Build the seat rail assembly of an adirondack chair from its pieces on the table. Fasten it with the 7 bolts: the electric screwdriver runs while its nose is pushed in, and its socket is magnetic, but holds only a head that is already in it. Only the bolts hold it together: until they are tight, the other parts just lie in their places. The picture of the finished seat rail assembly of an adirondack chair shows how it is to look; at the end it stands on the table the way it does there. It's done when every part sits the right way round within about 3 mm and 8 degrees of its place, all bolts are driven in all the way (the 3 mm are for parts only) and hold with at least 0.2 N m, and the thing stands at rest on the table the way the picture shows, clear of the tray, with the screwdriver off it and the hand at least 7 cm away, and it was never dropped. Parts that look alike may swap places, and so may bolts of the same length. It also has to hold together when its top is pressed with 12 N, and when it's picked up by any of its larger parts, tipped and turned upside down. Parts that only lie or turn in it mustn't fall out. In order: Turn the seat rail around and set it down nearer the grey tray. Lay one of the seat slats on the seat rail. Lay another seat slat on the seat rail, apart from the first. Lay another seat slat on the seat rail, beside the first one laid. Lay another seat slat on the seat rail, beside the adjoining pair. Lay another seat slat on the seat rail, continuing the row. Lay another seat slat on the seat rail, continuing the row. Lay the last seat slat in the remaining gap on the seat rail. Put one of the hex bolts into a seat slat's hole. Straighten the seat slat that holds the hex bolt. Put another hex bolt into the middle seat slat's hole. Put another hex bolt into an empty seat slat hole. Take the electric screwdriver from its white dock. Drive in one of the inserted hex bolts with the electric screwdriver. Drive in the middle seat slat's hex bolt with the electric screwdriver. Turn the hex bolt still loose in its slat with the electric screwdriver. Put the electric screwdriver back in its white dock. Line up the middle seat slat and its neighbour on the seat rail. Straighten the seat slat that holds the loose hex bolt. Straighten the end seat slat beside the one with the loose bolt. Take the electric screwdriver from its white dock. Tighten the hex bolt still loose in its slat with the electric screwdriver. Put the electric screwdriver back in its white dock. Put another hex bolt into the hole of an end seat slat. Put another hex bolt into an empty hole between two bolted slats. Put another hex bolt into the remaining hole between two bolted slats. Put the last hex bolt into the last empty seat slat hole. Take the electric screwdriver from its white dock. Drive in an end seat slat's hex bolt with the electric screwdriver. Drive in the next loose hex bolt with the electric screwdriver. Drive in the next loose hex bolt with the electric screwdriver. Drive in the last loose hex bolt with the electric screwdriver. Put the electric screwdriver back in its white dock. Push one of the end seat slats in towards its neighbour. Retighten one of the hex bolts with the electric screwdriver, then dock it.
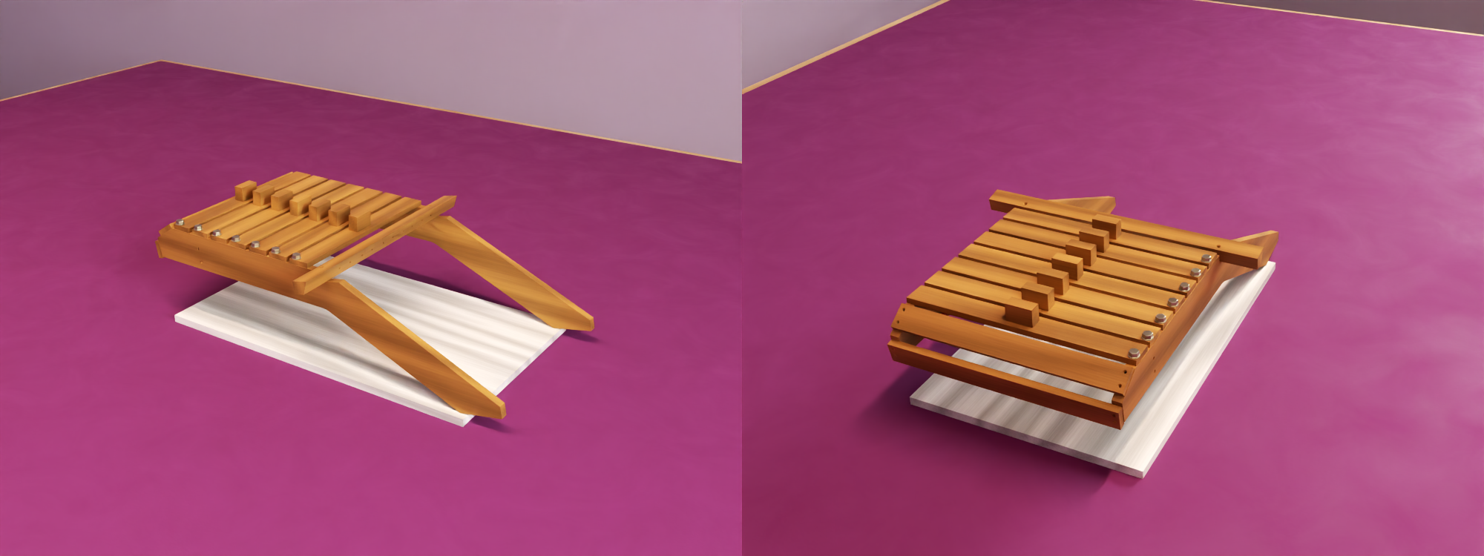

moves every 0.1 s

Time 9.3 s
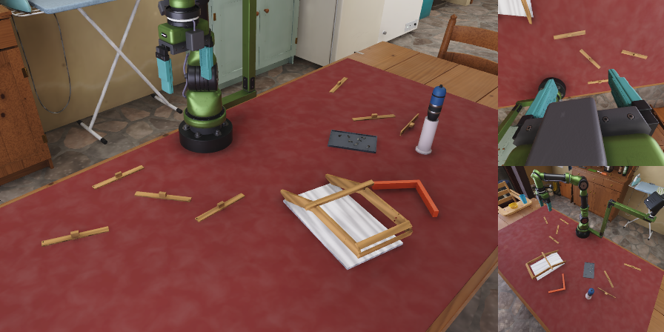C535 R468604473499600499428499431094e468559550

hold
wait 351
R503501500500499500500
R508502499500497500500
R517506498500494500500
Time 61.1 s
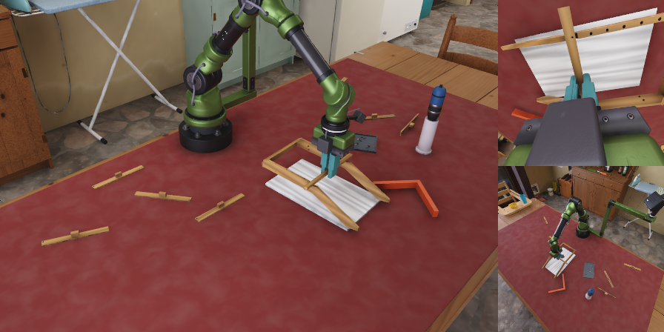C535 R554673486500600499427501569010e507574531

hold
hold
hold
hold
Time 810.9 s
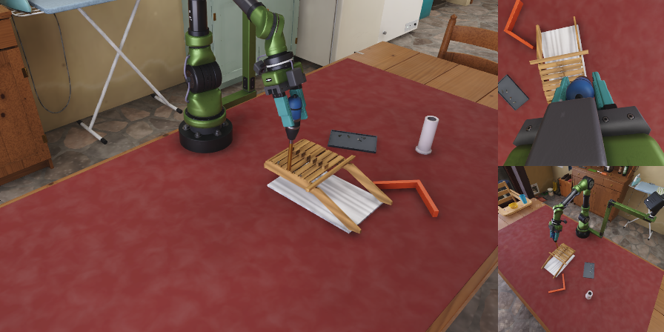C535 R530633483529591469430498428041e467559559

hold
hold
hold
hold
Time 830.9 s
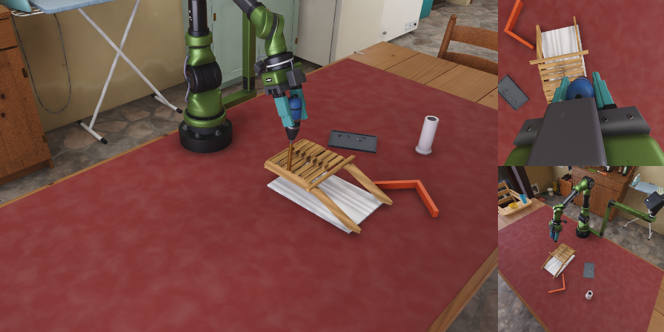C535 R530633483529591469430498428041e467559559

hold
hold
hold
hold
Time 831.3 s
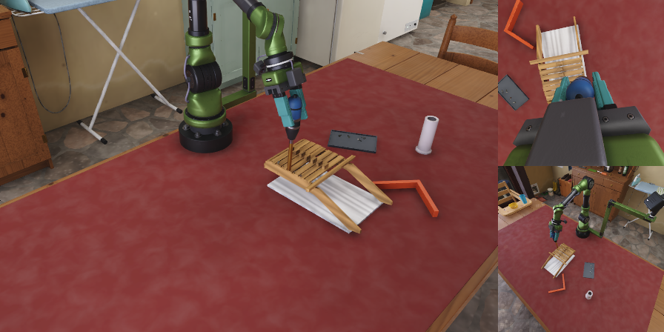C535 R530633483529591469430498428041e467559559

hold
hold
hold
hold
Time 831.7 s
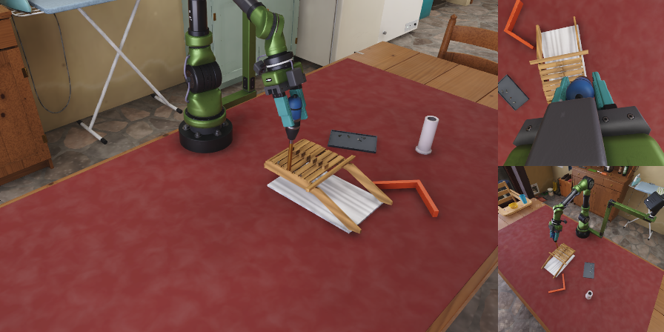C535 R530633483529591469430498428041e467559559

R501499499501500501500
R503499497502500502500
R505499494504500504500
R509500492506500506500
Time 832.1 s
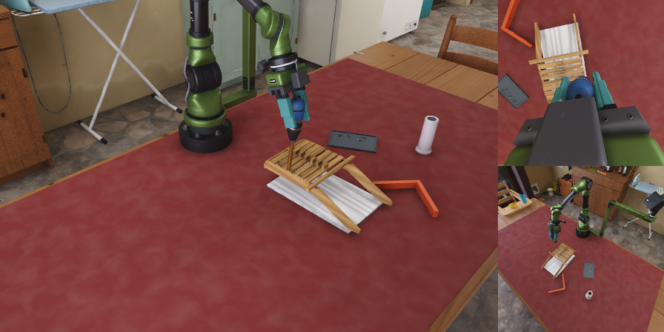C535 R531633481525593474430499428041e469559556

R511501489507500508500
R514502487508500508500
R514504486509500509500
R515506488510500509500
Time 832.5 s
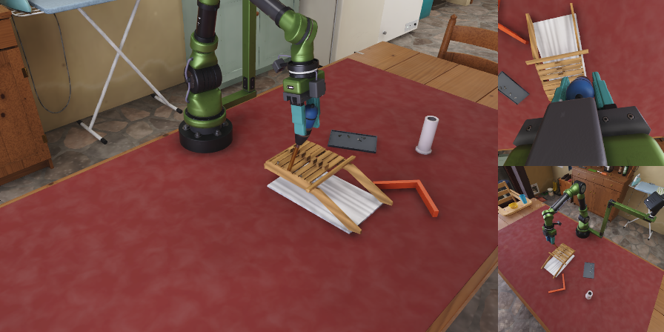C535 R537635476510599487431498428041e479561542

R513506489510500510500
R512506489509500508500e522515466
R510506490508500507500
R508503492506501505500
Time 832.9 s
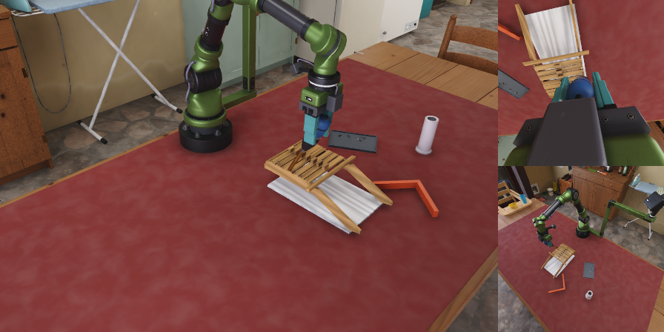C535 R541638472497600501431498428040e489567527

R506499496
R502493499499500499500
R498488503496499496500
R495482509492499492500
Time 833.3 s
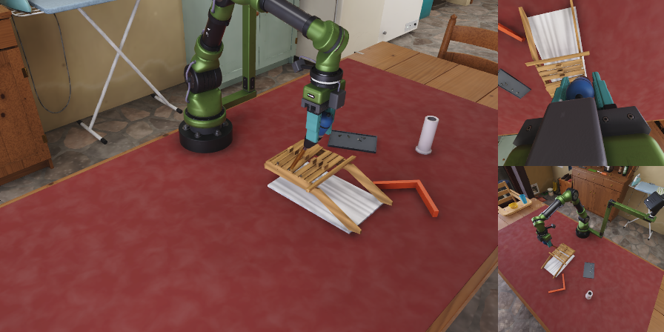C535 R542636472499600499431499428040e489567527

R496478515490499490500
R502476520490497490500
R512475523492495491500
R526476525495493493500
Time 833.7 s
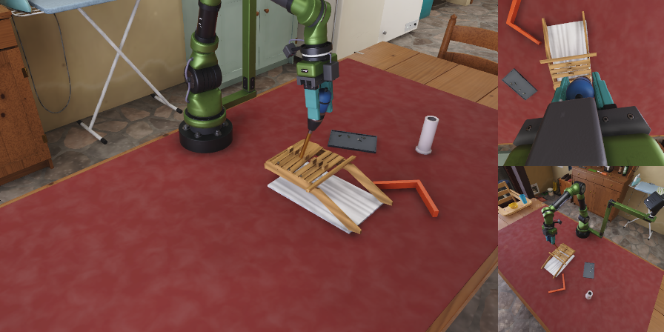C535 R545625481515598485435498424040e480561541

R536479526497492495500
R540482527497492497500
R541485528498491497500
R543487528498491496500
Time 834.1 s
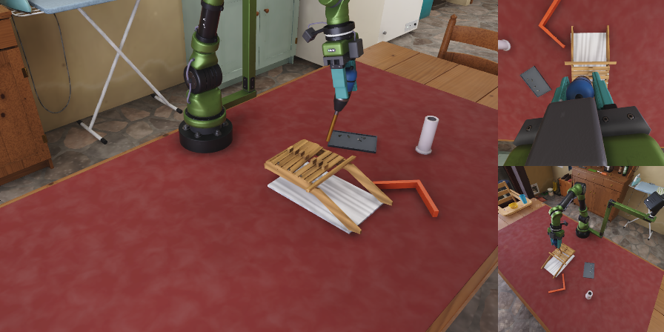C535 R562618492522596483445498417040e482561543

R544490527498492496500
R545493527498492496500
R545496527498491496500
R545498528498491496500
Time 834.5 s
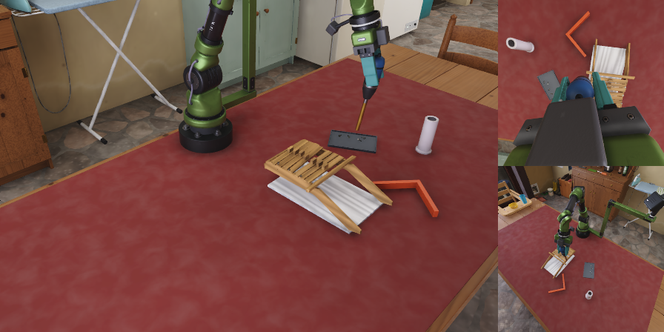C535 R581615504529594484456498410040e490563540

R545499529498491496500
R544499530498492496500
R543500530499492495500
R543502530499491495500
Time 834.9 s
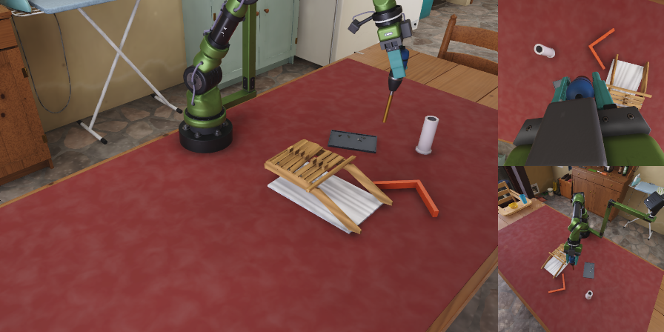C535 R600616517537592486467499406040e501568539

R543504530499491495500
R543505530499492496500
R543507529499492496500
R544510529499491495500
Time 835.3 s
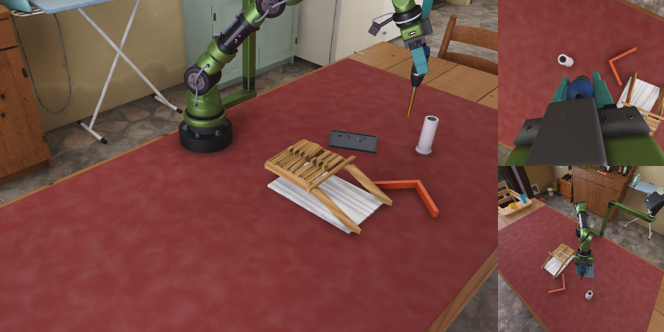C535 R619619529544589489479499402040e515577540

R543511527499491495500
R539510524499493496500
R532507520499494497500
R523504513500496497500
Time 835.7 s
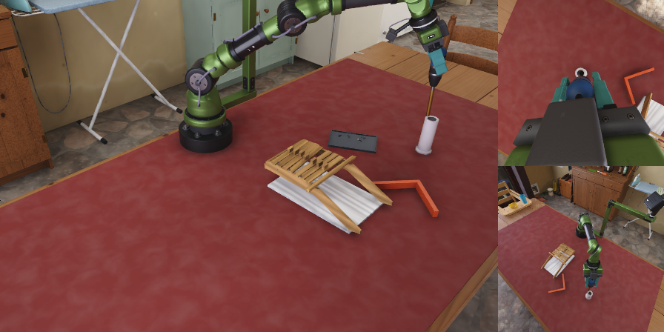C535 R634623539549587493489498401040e530590545

R514502507500497498500
hold
hold
R500499500
hold
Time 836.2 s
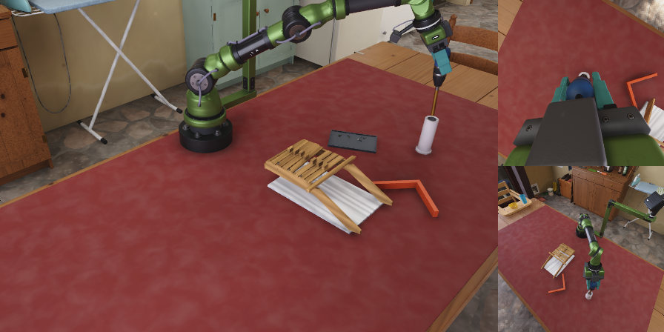C535 R637623540550586494491499400040e533595546

hold
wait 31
R500500500
R500502500
R500506500
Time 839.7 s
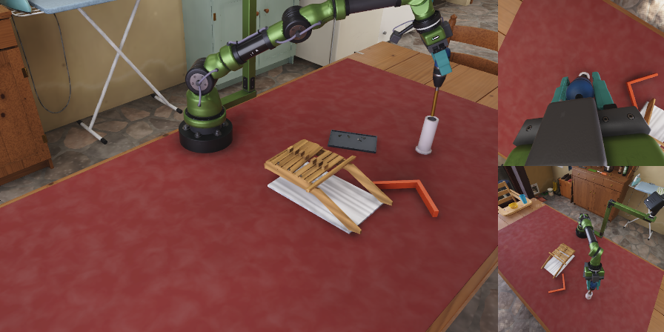C535 R637624541550586494491499400040e533595546

R501513500
R502520500500500502500
R504525500500500503500
R505529500500500504500
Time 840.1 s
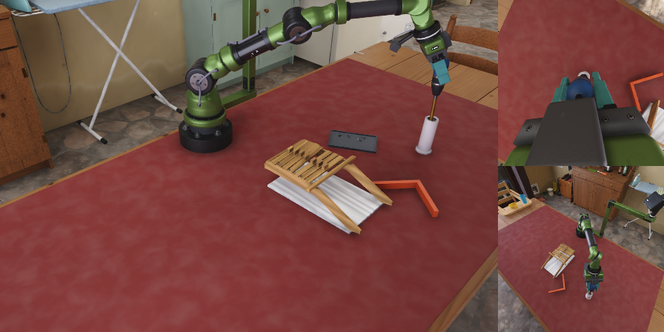C535 R638632541548588494491498400040e534596546

R505531499500500504500
R504531498500500503500
R503526499500500502500
R501521500500500502500
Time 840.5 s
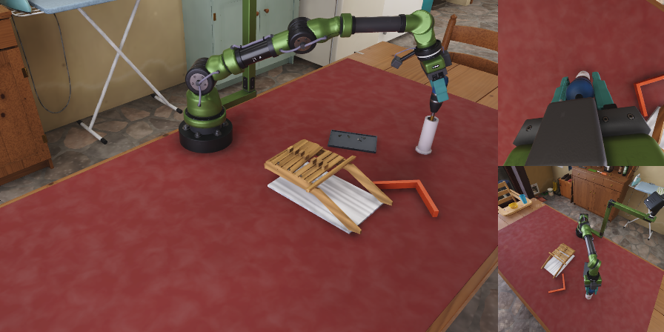C535 R640645540543590494491498400040e537603545

R500514500
R500511500
R500509501
R500507501
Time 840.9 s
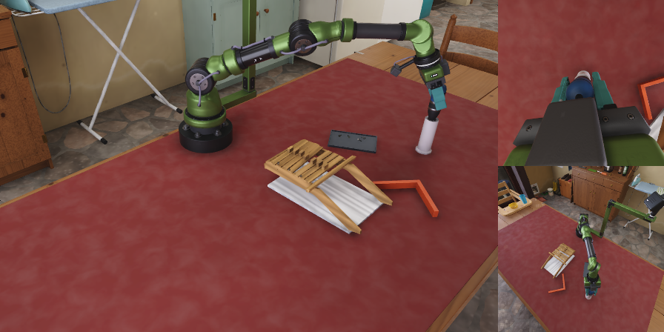C535 R640651540543590494491498400040e538603545

R499505500
hold
R499501500
hold
hold
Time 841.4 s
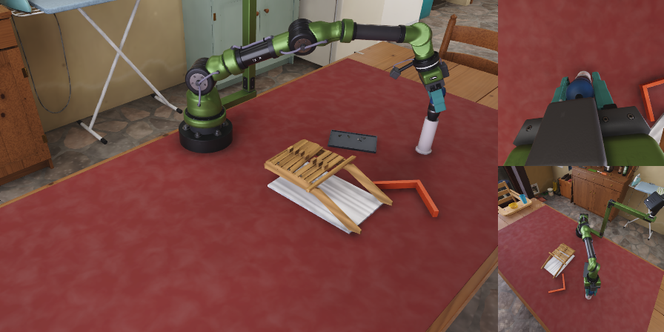C535 R640652540543590494491498400040e537603545

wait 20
R499501500500500501524
hold
hold
hold
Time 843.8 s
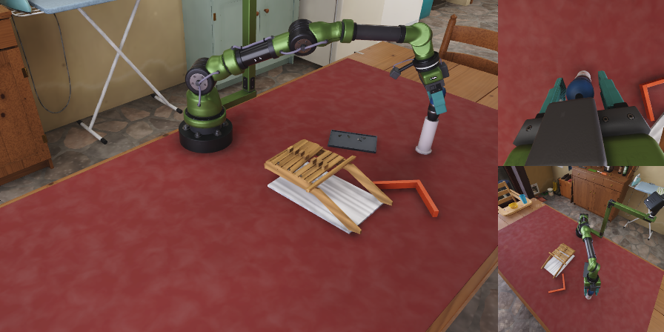C535 R640652540543590494491498400060e538603545

hold
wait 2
R499498500
R497494500
R493487500
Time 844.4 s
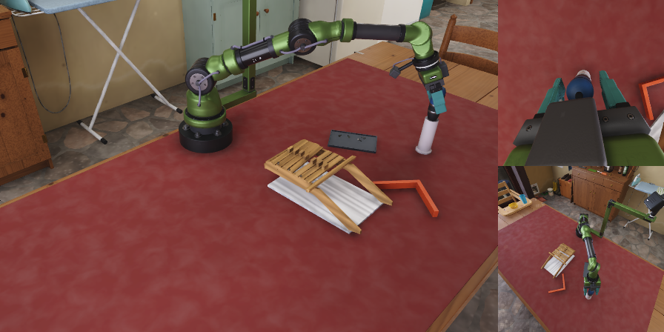C535 R639652540542590494491498400064e537602545

R490479501
R487472501
R486467502e487480496
R484465501500500501500
